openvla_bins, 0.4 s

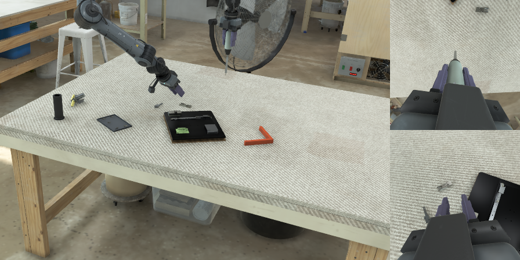R -78 -179 2107, 45 50 73, 70 31 -65, 32. L 167 -430 2189, -5 89 45, -80 -31 51, 35. Base. Camera 1663, 6 -89 -45

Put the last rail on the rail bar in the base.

90 131 171 72 75 160 124 128 128 128 128 128 128 1 128 128 128
